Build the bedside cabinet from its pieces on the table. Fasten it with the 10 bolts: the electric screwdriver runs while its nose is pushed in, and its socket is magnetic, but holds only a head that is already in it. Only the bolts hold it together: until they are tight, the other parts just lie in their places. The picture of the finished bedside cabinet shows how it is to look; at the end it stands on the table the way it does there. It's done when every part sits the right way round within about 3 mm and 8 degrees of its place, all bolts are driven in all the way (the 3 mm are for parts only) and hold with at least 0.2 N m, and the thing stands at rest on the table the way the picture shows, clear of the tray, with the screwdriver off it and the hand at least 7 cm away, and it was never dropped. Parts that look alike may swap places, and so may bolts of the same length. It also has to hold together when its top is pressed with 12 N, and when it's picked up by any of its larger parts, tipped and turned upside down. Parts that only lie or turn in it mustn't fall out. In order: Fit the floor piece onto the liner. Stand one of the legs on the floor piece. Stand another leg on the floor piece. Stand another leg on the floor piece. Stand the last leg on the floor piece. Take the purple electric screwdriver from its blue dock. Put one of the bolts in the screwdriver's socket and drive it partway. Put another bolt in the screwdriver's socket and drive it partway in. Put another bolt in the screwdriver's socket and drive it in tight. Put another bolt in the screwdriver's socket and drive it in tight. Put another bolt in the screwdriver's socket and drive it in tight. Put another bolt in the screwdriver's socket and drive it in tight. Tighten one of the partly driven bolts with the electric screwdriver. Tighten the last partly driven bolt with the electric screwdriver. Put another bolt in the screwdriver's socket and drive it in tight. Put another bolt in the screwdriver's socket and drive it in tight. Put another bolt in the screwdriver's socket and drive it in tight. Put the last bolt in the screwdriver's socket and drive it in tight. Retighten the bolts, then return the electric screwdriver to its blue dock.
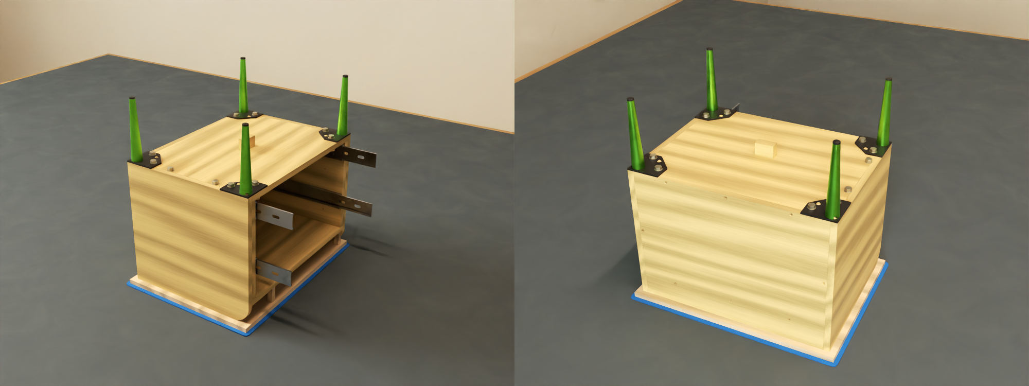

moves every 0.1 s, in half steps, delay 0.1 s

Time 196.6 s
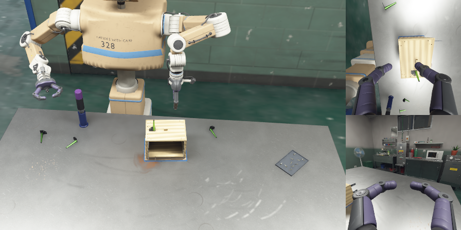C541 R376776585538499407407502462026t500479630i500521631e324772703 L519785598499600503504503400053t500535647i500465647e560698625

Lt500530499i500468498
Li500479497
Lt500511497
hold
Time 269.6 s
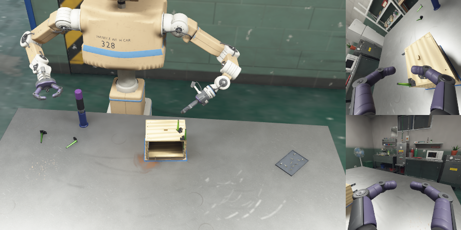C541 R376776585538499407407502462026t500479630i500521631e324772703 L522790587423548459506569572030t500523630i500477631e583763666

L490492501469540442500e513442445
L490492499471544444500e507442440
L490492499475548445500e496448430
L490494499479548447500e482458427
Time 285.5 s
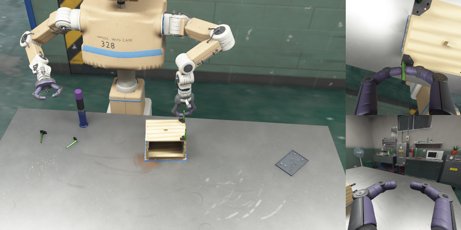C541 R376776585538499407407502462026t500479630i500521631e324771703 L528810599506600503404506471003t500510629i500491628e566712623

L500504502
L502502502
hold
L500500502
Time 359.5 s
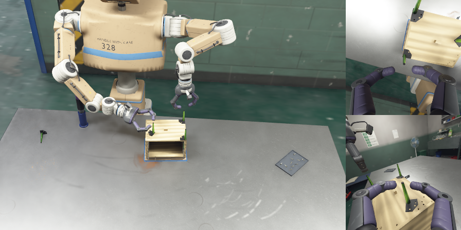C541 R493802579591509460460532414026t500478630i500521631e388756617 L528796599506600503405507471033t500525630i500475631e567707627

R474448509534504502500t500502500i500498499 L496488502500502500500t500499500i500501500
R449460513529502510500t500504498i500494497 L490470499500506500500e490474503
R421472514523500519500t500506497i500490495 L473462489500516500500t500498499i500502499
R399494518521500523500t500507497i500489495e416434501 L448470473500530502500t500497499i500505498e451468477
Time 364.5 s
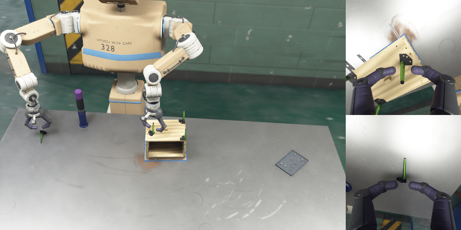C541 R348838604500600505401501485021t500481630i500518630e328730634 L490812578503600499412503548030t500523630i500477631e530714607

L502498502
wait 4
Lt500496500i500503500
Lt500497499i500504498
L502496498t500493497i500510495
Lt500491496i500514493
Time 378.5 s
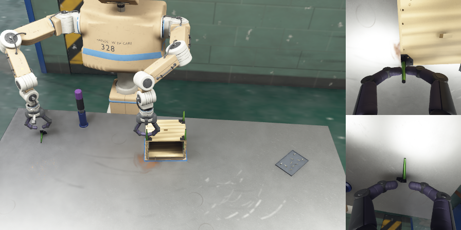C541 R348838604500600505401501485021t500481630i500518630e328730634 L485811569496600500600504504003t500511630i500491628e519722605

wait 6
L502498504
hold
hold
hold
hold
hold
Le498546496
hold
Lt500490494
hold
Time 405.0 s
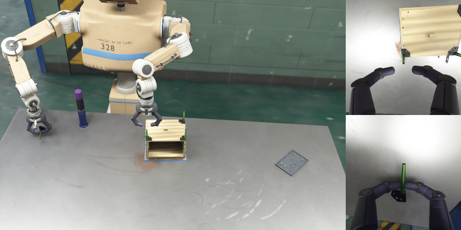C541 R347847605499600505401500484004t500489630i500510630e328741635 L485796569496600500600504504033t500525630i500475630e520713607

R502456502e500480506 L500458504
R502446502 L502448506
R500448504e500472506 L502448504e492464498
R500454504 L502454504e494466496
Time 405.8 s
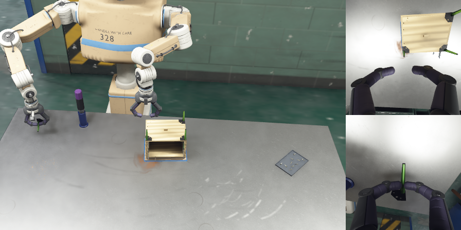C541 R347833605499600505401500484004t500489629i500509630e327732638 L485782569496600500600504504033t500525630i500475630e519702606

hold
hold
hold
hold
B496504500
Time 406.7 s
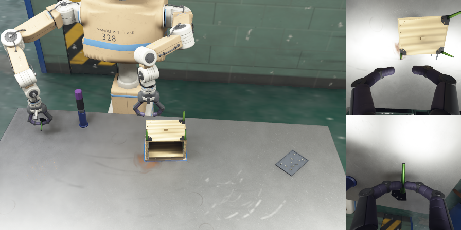C541 R352834609500600505401500484003t500489630i500509630e332732643 L490782573496600501600504504033t500525630i500475630e526702611

B474528500
B484517500
hold
Ri500494497
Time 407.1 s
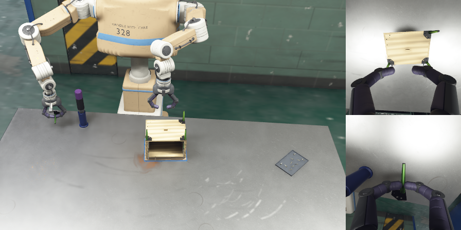C541 R366833620499600505401499484003t500489630i500509630e344732652 L503782584495600500600505504033t500525630i500475630e536703621

hold
hold
hold
hold
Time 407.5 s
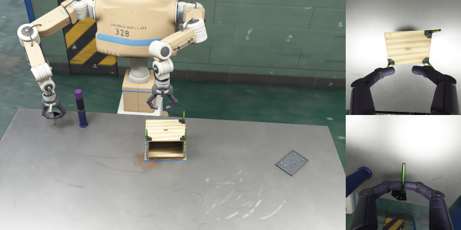C541 R365833619499600505401500484003t500489630i500509630e344732653 L502782584496600500600504504033t500525630i500475630e537703621

hold
hold
hold
hold
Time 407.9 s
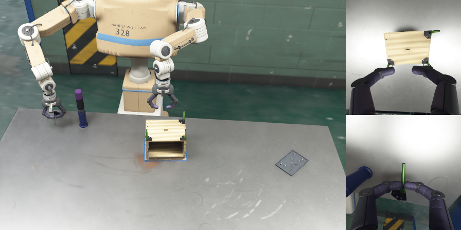C541 R365833619499600505401500484003t500489630i500509630e344732653 L502782584496600500600504504033t500525630i500475630e537703621

hold
hold
hold
hold
hold
hold
hold
hold
hold
hold
hold
hold
hold
hold
Rt500503498
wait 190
R502502502
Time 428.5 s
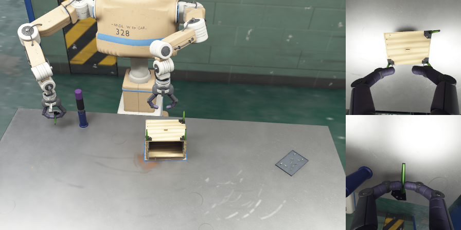C541 R365833619499600505401500484003t500489630i500509630e344732653 L502782584496600500600504504033t500525630i500475630e537703621

R502520502
R504540502
R504554502
R504558502
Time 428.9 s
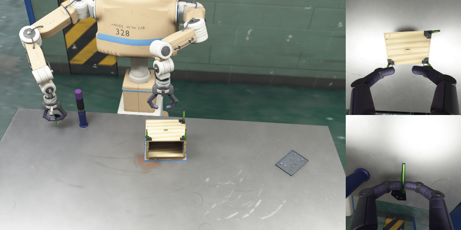C541 R365839619499600505401500484003t500489630i500509630e346735652 L502782584496600500600504504033t500525630i500475630e537703621

R502554502
R502544502
R502530502
R502516502
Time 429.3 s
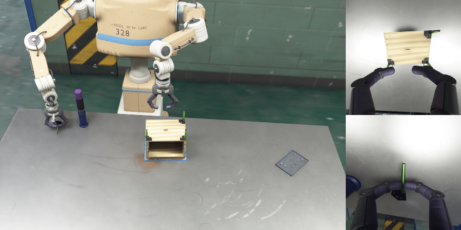C541 R365850619499600505401500484003t500489630i500509630e350742650 L502782584496600500600504504033t500525630i500475630e537703621

R500506502
R500500504
hold
hold
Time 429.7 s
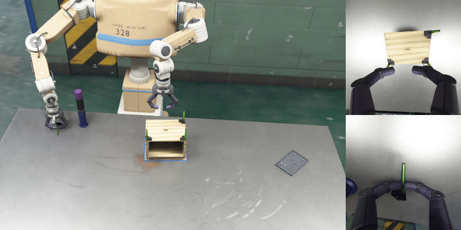C541 R365852619499600505401500484003t500489630i500509630e351743650 L502782584496600500600504504033t500525630i500475630e537702621

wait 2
Rt500502499i500497498
Rt500501500i500499500
Rt500498500i500502500
Rt500496500i500504500
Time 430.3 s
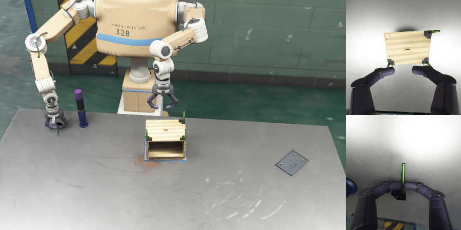C541 R365852619499600505401500484004t500489630i500509630e351743650 L502782584496600500600504504033t500525630i500475630e537703621

R502496502t500493500i500508500
Rt500495500
hold
hold
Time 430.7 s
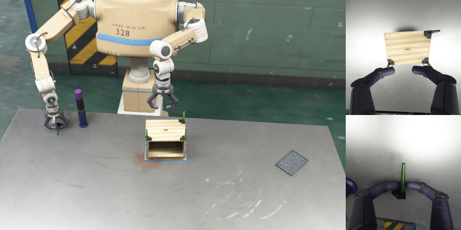C541 R365852619499600505401500484017t500482630i500516630e351743650 L502782584496600500600504504033t500525630i500475630e537703621

Ri500501500
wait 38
R502500504
R502506506
hold
hold
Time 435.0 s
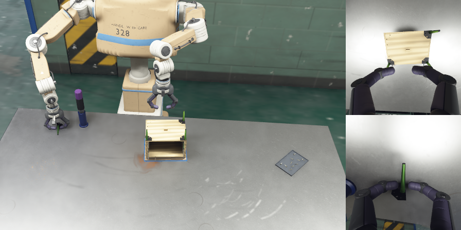C541 R365853619499600505401500484019t500482630i500517631e351744650 L502782584496600500600504504033t500525630i500475630e537703621

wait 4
R502498502500502500500
hold
R502498502
R502498502
hold
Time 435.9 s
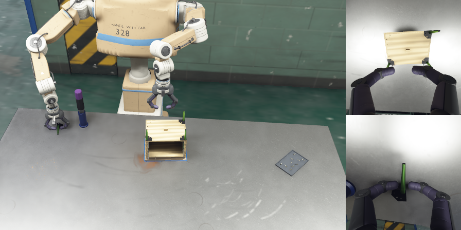C541 R365854619499600505401500485019t500482630i500517631e351744650 L502782584496600500600504504033t500525630i500475630e537703621

R502498502t500501500i500499500
R502498502t500505500i500495500
hold
Rt500504500i500495500
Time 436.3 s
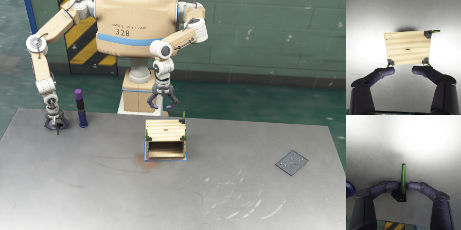C541 R365854619499600505401500485016t500484630i500516630e352744650 L502782584496600500600504504033t500525630i500475630e537703621

R502498502502500500500t500503500i500495500
Rt500503500i500495500
Rt500498500i500500501
Rt500500499i500498498
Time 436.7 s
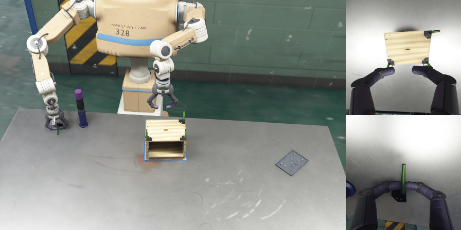C541 R365854619499600506401500485006t500488630i500511630e352745650 L502782584496600500600504504033t500525630i500475630e537703621

Rt500502498i500495497
hold
Rt500503499
R502498504t500503499
Ri500496498
Rt500503499i500495498
hold
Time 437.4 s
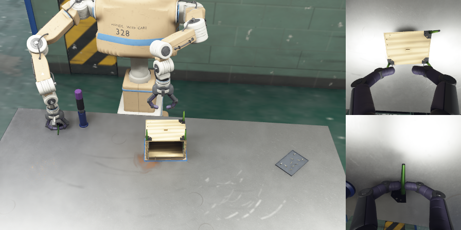C541 R365854619499600506401500485005t500488629i500509629e352745650 L502782584496600500600504504033t500525630i500475630e537703621

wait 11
R500492502 L506496508
R500470504498500502500 L519492517
R502442502498500500500 L536492532e552480507
R504416502498506498500 L557504555498500500500e581472513
R504402500500514492500 L574518574e595472523
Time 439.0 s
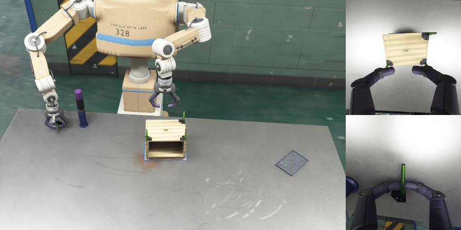C541 R365849619499600505401500485005t500488629i500509630e349741651 L505781586496600500600504504033t500525630i500475630e543701622

R500400502499530482500t500504499 L583528581500500500500e596480529
R496408502499544474500 L581530582
R494414502498554470500 L579530580
R496420504500558468500t500503498 L572528574
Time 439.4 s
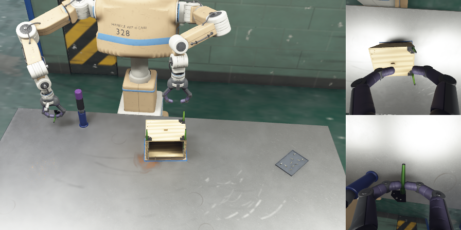C541 R366830619510599502401510504004t500488630i500509630e340732658 L521786601496600499600504504033t500525630i500475630e563697627

R498424502504558466500i500494497 L557524555502500498500
R502426500508558465500 L536516534
R506426498512556465500 L517508517
R514424497516556465500 L506500506500500500500
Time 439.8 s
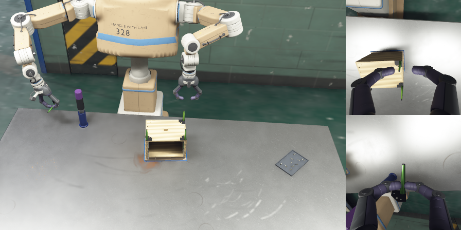C541 R367814618532595495415531543004t500488630i500509630e332727669 L532792613497600499600503504033t500525630i500475630e576700633

R520422497518556465500
R524422499520554467500
R524422499522552467500
R526422499524550467500
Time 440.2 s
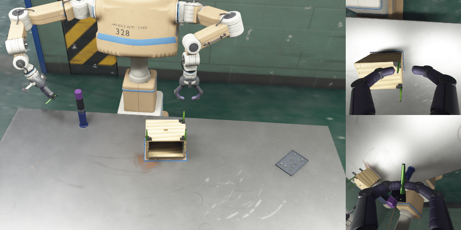C541 R371798617551586489448540575004t500488630i500509630e329724676 L533792613497600499600503504033t500525630i500475630e577700633

R530422496528550466500
R538432494530548468500
R554450491534546468500i500495498
R567468488536546468500
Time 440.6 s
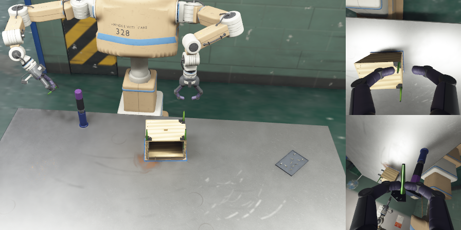C541 R377782614564575484487532594004t500488630i500509630e327722681 L533792613497600499600503504033t500525630i500475630e577700633

R577484484538546468500
R581494481540544470500t500504498i500494497
R585498481542544470500e507518482
R585500481542542470500 Le496494498
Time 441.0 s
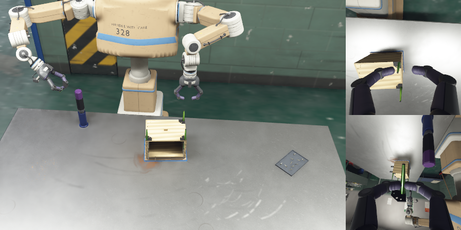C541 R392778610574565481522504598004t500488630i500509630e328725680 L533792613497600499600503504033t500525630i500475630e577700633

R581500483542542470500
R581504483544540469500
R581506483546538471500
R585504481546538471500
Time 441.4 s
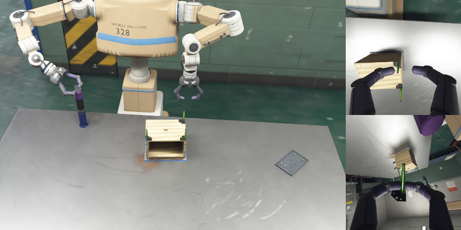C541 R408778605580555478545468583004t500489630i500509630e330729676 L533792613497600499600503504033t500525630i500475630e576699633

R587504481548538471500
R587504481548536469500
R589504479548534469500
R589504479550534471500
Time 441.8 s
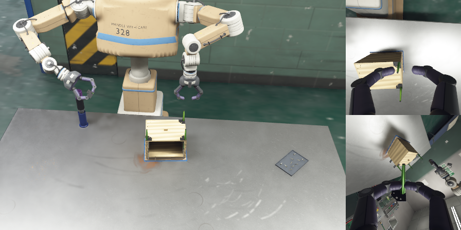C541 R425780600585547474553434553004t500489630i500509630e335737669 L533792613497600499600503504033t500525630i500475630e576699633

R585504481550532471500
R585504483550530471500
R587504481550530469500 L500498504
R589506481550530469500
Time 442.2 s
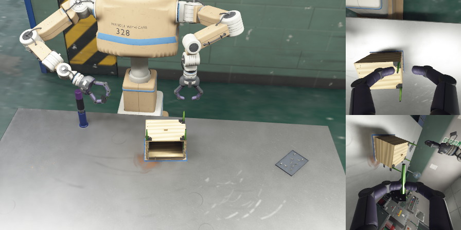C541 R442781596588538471544411513004t500489630i500509630e343747661 L533792613497600499600503504033t500525630i500475630e576699633

R587506481550528469500
R589508481552526467500e566548470
R585508481552526467500
R585506481552526467500
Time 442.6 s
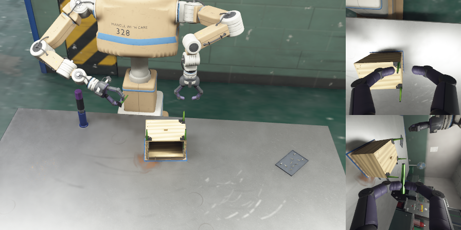C541 R460783591589530466521406473003t500489630i500509630e356757655 L533792613497600499600503504033t500525630i500475630e576700633

R581504483550524465500
R577504484548524465500
R577508486550522465500
R577510484550522463500
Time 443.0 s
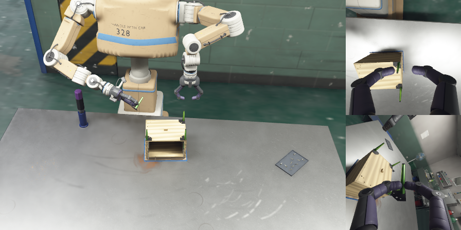C541 R477785587589521461492421439003t500489630i500509630e371767653 L533792613497600499600503504033t500525630i500475630e576700633

R569520486550520461500
R551532489546520461500
R526550497542516464500
R506560504534514468500
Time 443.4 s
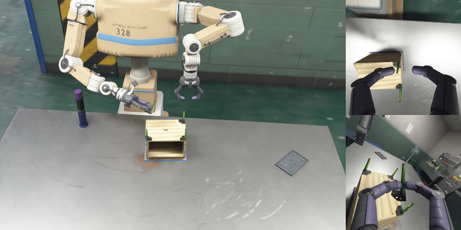C541 R492789584588512455465452419003t500489630i500509630e388775656 L533792613497600499600503504033t500525630i500475630e576700633

R496558504528510472500
R498554502525510475500
R498552500521508475500
R500550504521508477500
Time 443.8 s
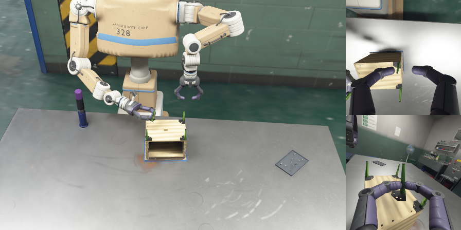C541 R493801584586504450451480415003t500489630i500509630e395781662 L533792613497600499600503504033t500525630i500475630e576700633

R498546504519508479500
R498538506517506483500
R498520504510504491500
hold
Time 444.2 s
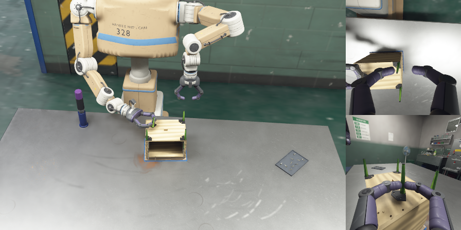C541 R494811585584499446446499416003t500489630i500509630e402782665 L533792613497600499600503504033t500525630i500475630e576700633

hold
R498496502
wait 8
Ri500494497
hold
hold
hold
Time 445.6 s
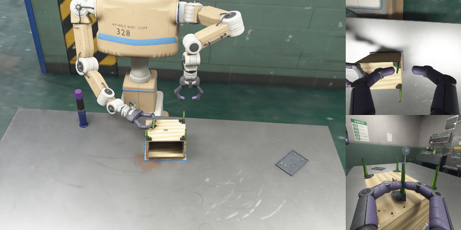C541 R494812585583499445445501417003t500489630i500509630e403782665 L533792613497600499600503504033t500525630i500475630e576700633

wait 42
R498498502
R498502502
R498502502
R498502502
R498500502
